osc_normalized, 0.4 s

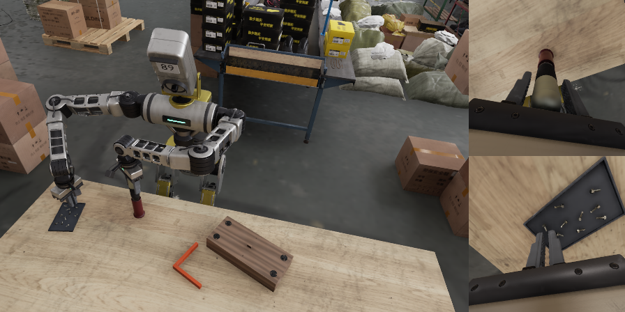R 355 -394 37, -2 -6 -100, 97 -23 -1, 8. L 315 -117 172, 0 -1 -100, -58 -82 1, 52. Base. Camera 1074 384 1077, -75 -11 -65, -20 98 7

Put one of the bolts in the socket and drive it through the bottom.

[0.000, 0.000, 0.000, 0.000, 0.000, 0.000, 0.84, 0.000, 0.000, 0.003, 0.000, 0.000, 0.000, 0.78, 0.000, 0.000, 0.000]
